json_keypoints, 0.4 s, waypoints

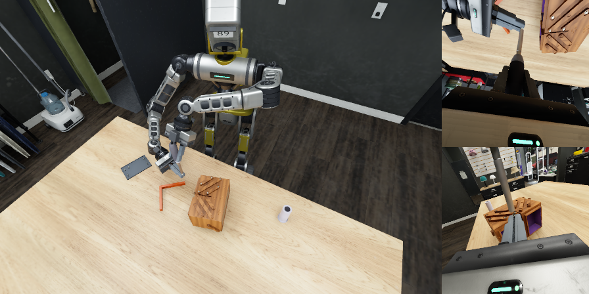R 533 -87 177, 50 86 -9, 86 -50 0, 2. L 541 -81 327, 51 -19 -84, 34 94 0, 29. Base. Camera 969 240 1000, -60 -18 -78, -25 97 -3
{"right": {"points": [473.0, -190.3, 187.2, 523.6, -81.4, 176.5, 542.4, -92.4, 176.5]}, "left": {"points": [479.8, -58.7, 427.8, 549.3, -57.8, 326.9, 532.7, -104.1, 327.0]}, "base": [0.0, 0.0, 0.000]}

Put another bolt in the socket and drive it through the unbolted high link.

{"right": {"points": [472.4, -191.1, 199.7, 523.7, -82.7, 188.9, 541.0, -92.7, 188.8]}, "left": {"points": [479.4, -58.6, 428.5, 547.3, -62.3, 327.7, 534.0, -99.5, 327.8]}}
